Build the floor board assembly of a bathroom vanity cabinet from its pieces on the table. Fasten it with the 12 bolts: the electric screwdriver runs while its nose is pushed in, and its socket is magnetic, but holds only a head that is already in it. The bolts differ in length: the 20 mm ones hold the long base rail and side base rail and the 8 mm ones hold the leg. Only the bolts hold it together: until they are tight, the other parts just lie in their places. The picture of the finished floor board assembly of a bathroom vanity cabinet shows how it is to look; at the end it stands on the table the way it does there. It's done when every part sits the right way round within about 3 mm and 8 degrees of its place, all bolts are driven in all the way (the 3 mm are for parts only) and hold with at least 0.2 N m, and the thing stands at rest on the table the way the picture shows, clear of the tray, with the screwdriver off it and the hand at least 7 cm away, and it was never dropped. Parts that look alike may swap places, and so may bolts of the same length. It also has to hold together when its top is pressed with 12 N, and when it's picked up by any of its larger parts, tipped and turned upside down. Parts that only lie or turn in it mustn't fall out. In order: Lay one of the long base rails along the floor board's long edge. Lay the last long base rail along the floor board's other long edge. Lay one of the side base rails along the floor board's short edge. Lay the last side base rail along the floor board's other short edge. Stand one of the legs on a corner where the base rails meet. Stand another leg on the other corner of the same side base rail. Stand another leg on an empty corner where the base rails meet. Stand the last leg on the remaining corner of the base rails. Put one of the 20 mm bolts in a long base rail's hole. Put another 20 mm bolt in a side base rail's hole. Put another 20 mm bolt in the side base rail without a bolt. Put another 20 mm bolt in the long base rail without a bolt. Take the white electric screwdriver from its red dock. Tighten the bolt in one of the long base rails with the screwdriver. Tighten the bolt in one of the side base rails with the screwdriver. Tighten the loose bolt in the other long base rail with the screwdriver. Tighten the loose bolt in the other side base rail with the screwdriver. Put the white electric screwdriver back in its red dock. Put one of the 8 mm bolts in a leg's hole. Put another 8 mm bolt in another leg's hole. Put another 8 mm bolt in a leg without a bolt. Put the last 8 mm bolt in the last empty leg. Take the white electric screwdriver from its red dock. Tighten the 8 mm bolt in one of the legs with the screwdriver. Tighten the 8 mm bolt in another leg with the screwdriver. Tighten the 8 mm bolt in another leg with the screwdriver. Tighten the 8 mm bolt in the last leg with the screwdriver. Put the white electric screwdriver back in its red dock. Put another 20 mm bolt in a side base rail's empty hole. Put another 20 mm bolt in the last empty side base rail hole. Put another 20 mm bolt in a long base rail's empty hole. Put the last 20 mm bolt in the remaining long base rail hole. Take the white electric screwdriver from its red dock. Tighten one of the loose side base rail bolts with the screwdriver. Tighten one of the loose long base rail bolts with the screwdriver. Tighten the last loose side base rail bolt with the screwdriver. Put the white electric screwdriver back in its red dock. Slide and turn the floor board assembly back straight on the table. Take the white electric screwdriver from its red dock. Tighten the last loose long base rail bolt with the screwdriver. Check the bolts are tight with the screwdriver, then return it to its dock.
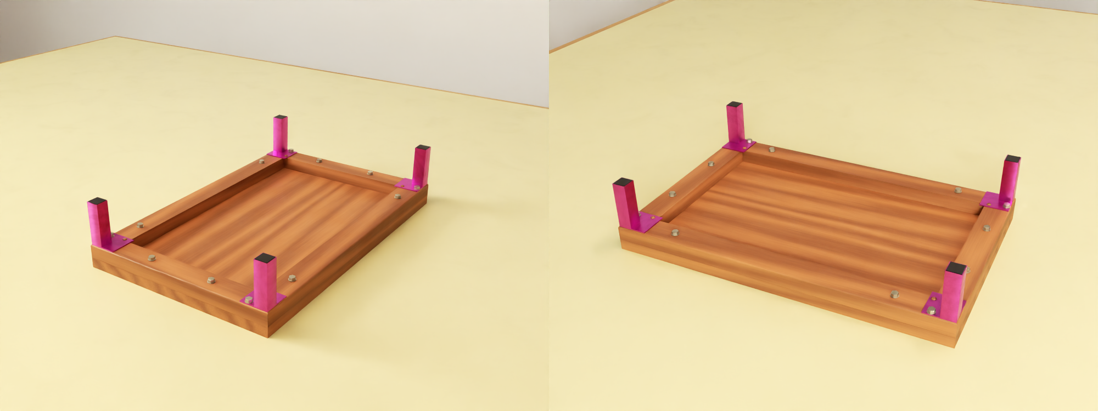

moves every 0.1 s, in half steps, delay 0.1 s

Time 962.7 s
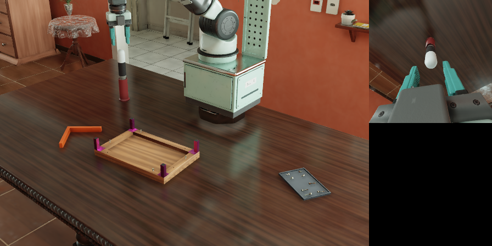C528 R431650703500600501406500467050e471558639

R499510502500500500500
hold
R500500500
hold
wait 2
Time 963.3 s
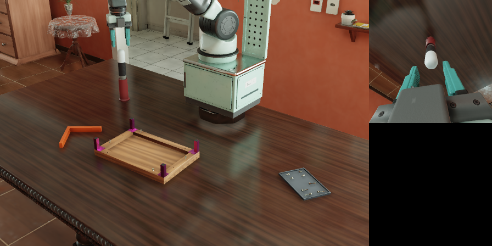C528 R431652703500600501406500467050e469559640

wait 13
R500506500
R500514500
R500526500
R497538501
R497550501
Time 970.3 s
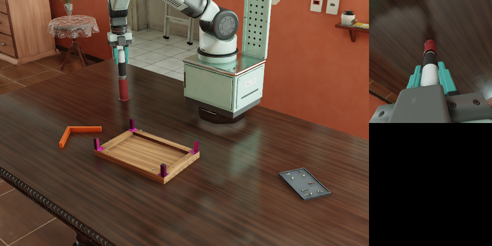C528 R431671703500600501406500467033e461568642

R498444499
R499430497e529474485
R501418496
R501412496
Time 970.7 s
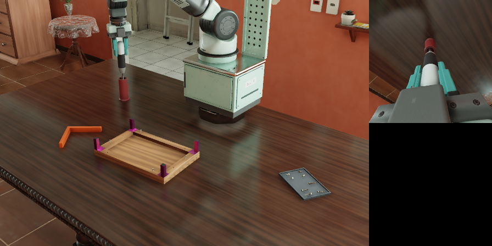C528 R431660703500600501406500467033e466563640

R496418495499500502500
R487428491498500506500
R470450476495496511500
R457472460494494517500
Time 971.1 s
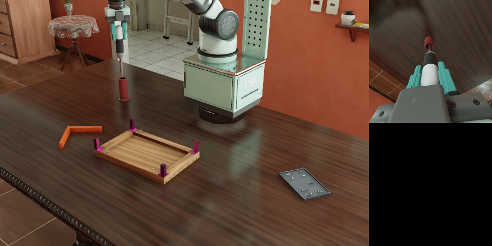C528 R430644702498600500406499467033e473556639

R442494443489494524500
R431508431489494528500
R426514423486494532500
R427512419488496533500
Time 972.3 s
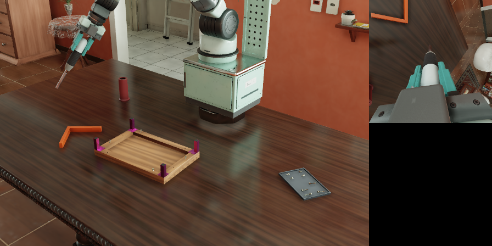C528 R395644655444582484422442474033e486551629

R536522423498522496500
R553524430499520490500e550502456
R568528437502518482500
R579528442503514478500
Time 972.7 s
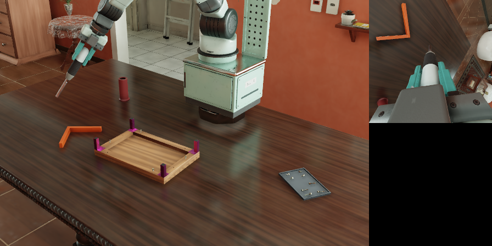C528 R402649640444582492418443488033e495552620

R584526448502510475500
R588524453501508472500
R596522453502506471500
R600516453504504469500
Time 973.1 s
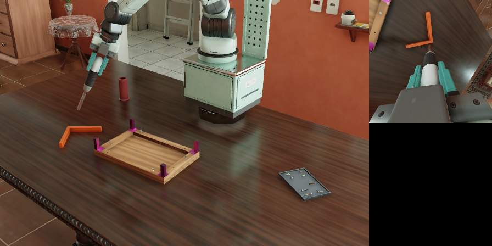C528 R418654628459591497409459494033e506553612

R599512457502502468500
R602508461502500468500
R602506461501498469500
R595506464501496469500
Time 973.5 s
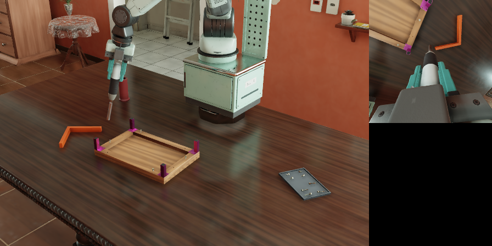C528 R439657619480598500402480495033e518555606

R579510470500496474500
R560514477500498481500
R536518485500498488500
R519518493
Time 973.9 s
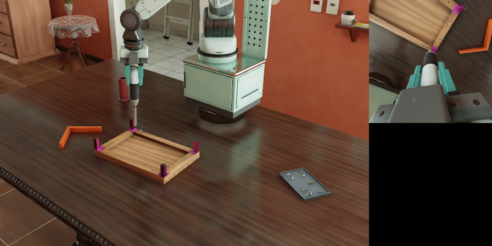C528 R455660613497600500400497493033e524555605

R506516499499500497500
R500510500
hold
hold
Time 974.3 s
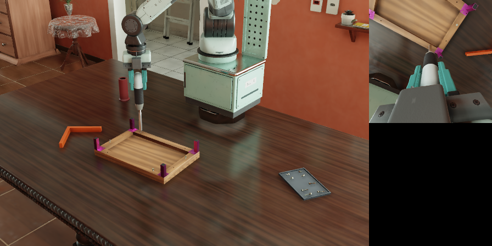C528 R458663612500600500400500493033e523557603

R500498500
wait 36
R499498504
R500500507
R500500512
R500500512
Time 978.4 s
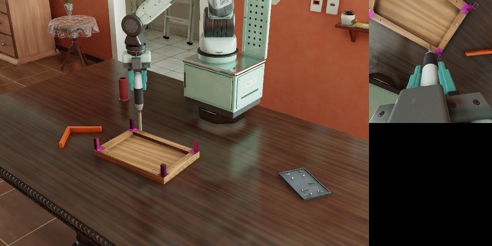C528 R458663612500600500400500493033e523557604

R498498511
R500498507
R499498504
hold
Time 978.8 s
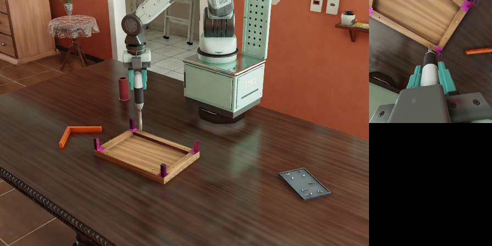C528 R457664614500600500400500493033e522556604

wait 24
R500500500
R500502500
R500506500
R500506500
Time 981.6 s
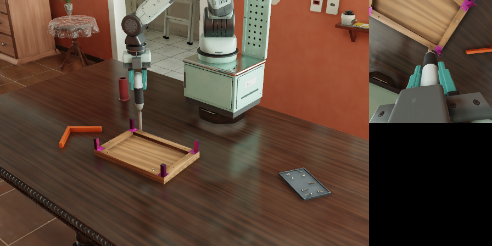C528 R457664615500600500400500493033e522556604

R500506500
R500506500
hold
R500506500
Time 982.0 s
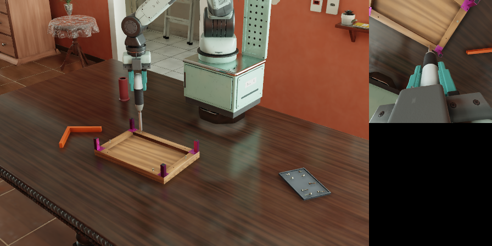C528 R457665615500600500400500493033e521557604

hold
hold
R500506500
hold
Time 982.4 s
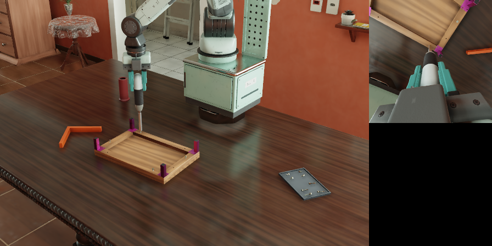C528 R457665615500600500400500493033e521557604

R503506499
R503506499
hold
hold
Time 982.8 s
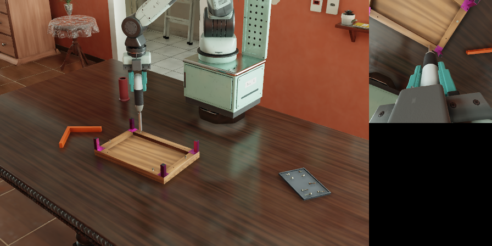C528 R457666615500600500400500493033e521557603

R500506500
R500506500
R500506500
hold
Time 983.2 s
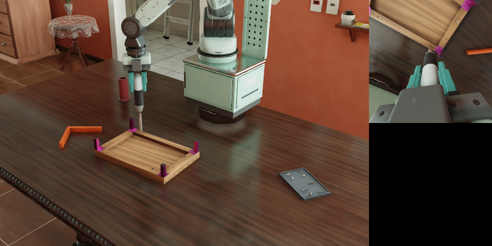C528 R457666615500600500400500493033e520557603

R502506501
hold
R500506500
R500506500
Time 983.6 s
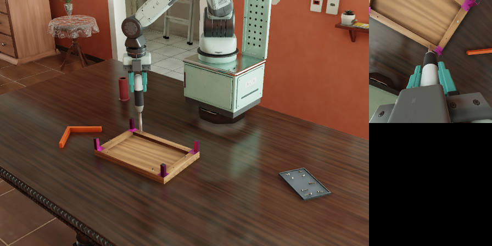C528 R457666615500600500400500493033e520557603

hold
R502506501
hold
R500506500
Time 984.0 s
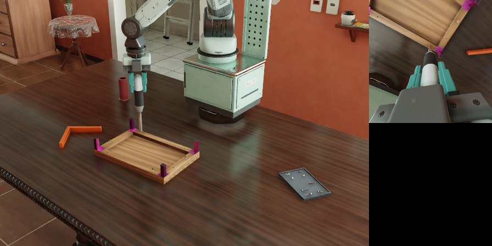C528 R457666615500600500400500493033e520558603

R500506500
hold
hold
R500506500
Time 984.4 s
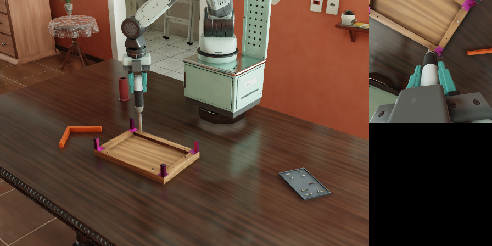C528 R457667615500600500400500493033e520558603

hold
R502508501
hold
hold
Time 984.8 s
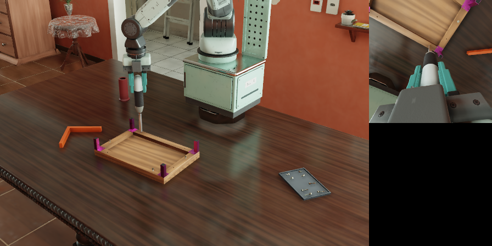C528 R457667615500600500400500493033e520558603

hold
hold
hold
hold
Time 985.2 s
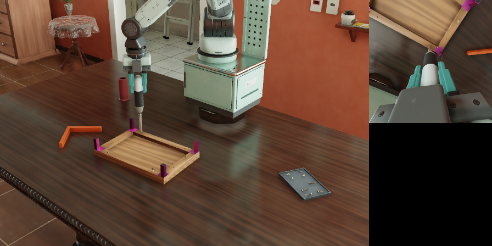C528 R457667615500600500400500493033e520558603

R500506500
hold
R500508500
hold
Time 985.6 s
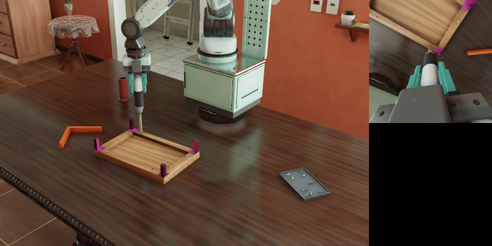C528 R457667615500600500400500493033e520558603

hold
hold
hold
hold
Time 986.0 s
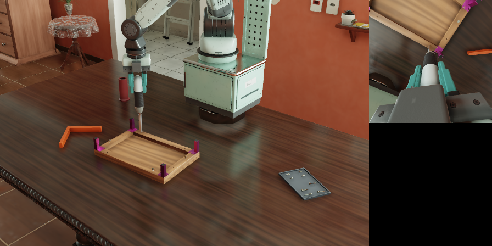C528 R457667615500600500400500493033e520558603

hold
hold
hold
R503508499
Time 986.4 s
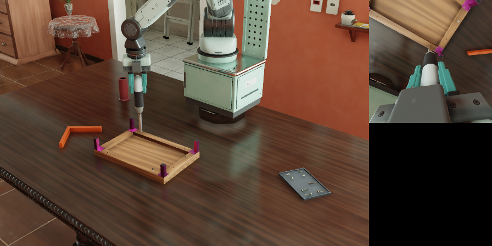C528 R457667615500600500400500493033e520558603

hold
hold
R500506500
hold
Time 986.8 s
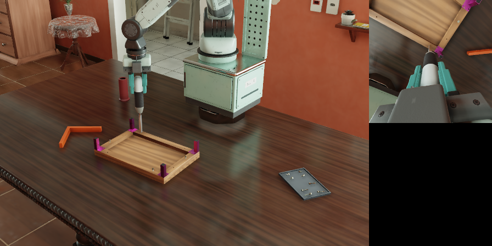C528 R457668615500600500400500493033e520558603

hold
hold
R502508501
hold
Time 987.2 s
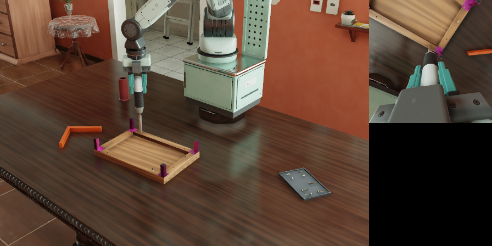C528 R457668615500600500400500493033e520558603

hold
hold
hold
hold
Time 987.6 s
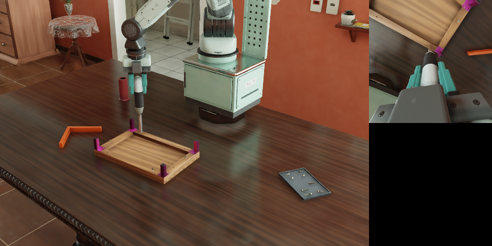C528 R457668615500600500400500493033e519558603

hold
hold
hold
hold
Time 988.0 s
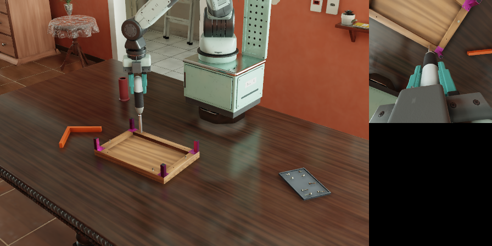C528 R457668615500600500400500493033e519558603

R500508500
hold
hold
hold
hold
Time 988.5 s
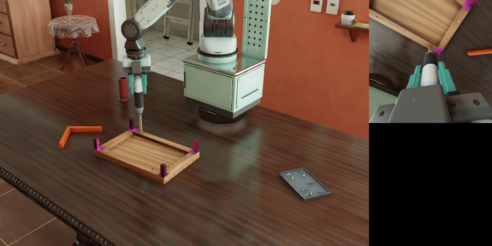C528 R457668615500600500400500493033e519558603

Re486484517
R503504499500498500500
R502500501500492500500
R500478500500490500500
R500438500500490500500
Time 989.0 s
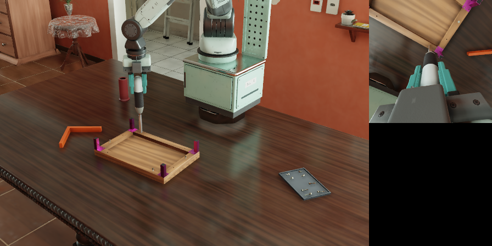C528 R457668615500600500400500491033e518556606

R500416500
R500430500
R500462500
R500486500
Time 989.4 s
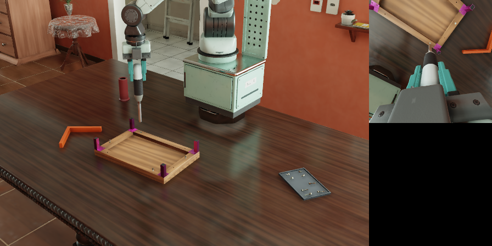C528 R457655615500600500401500486033e524549611

hold
R500498500
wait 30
R497498498
R488500492500498500500
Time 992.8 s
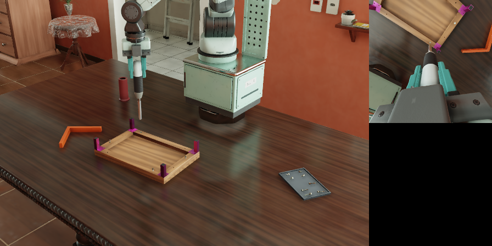C528 R457653615500600500401500486033e525549612

R478502483
R464504471
R448506459
R437508450
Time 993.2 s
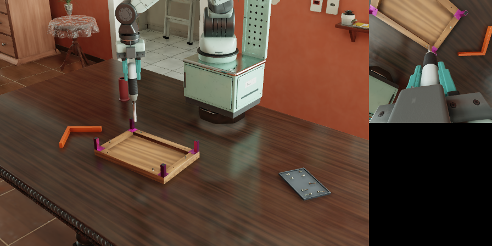C528 R452654610500600500401500485033e521552609

R431512441
R431512441502500501500
R437514447
R449518457
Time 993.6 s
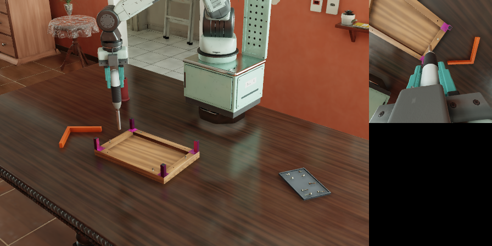C528 R438656599500600502401501485033e512561602

R466520471
R480520482
R493518493
R497512498
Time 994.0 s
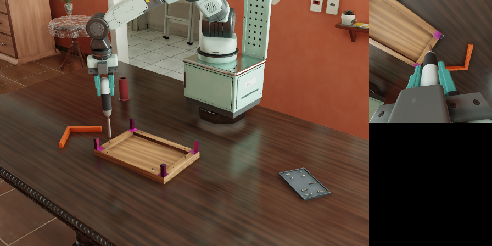C528 R432661593500600501401500485033e506569598

R498506499
hold
hold
R502498501
hold
